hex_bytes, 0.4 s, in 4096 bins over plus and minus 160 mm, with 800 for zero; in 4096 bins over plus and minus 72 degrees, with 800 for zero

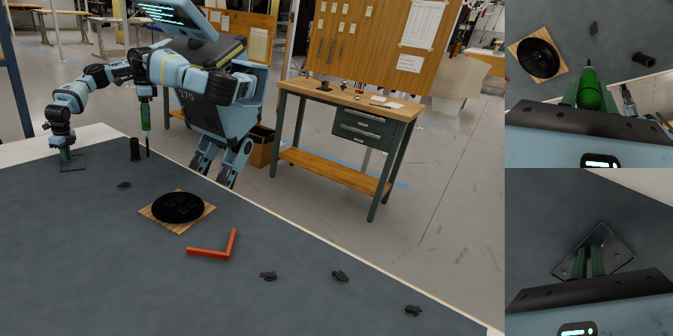R -755 691 1245, -1 100 0, 13 0 99, 9. L -358 415 1124, 0 100 1, -37 -1 93, 33. Base. Camera 1466, 4 47 88, 100 -10 0

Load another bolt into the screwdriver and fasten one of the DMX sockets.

8067FC800800800800FA0800800800800800800FFB800800800
